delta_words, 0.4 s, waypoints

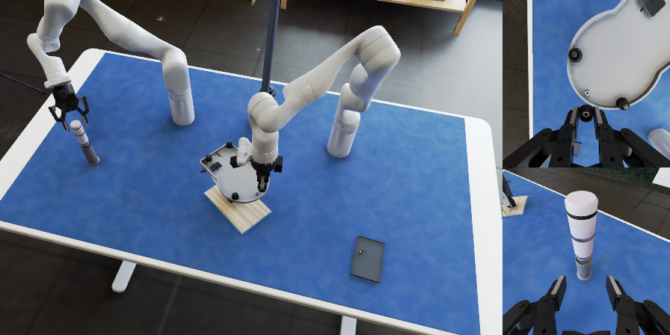R -635 1162 1038, 33 64 -69, -90 0 -44, 58. L 52 1054 706, 1 100 0, 7 0 100, 22. Camera 1309, 1 81 59, 100 -2 0

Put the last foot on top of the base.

R right 0 tipaway 0 L left 10 away 3 tipaway 0 close 22
